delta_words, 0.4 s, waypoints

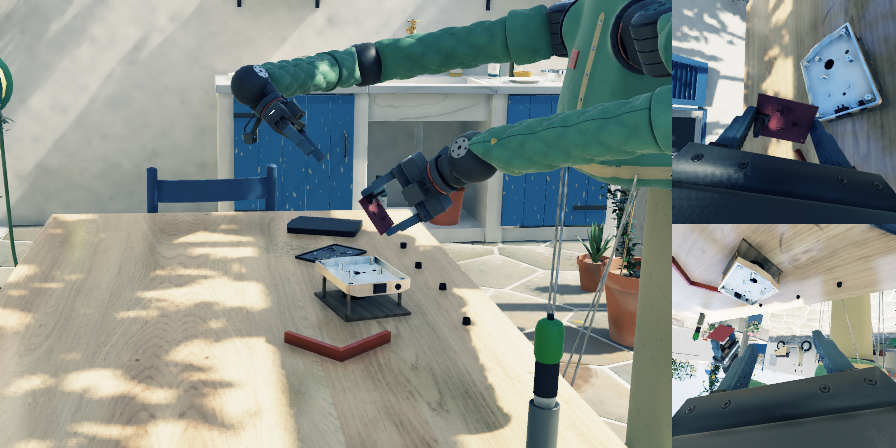R -43 329 1996, 66 62 -42, 28 31 91, 74. L 87 380 1683, -72 55 43, 55 82 -13, 74. Camera 593, 0 24 97, 100 -2 0

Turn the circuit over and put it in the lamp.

R right 12 up 32 near 73 tipnear 8 cw 4 tipright 27 L left 41 up 69 away 125 cw 6 tipleft 28 close 4
